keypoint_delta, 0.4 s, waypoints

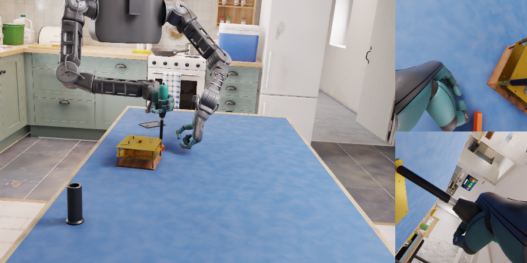R -127 360 1468, -26 9 -96, 96 3 -26, 0, tips 15 32 123, 19 39 121, 6 42 77, -10 38 74. L -49 521 1606, -82 57 7, -43 -68 59, 4, tips 17 -33 106, 18 -61 108, 7 -43 74, -10 -40 66. Base. Camera 567, 2 28 96, 100 -6 0

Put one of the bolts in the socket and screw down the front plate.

R499505502498498500498498500t505536483i507472479m500501495r500502492 L500500501502504498498497503t500500500i500500500m500500500r500500500 B500500500
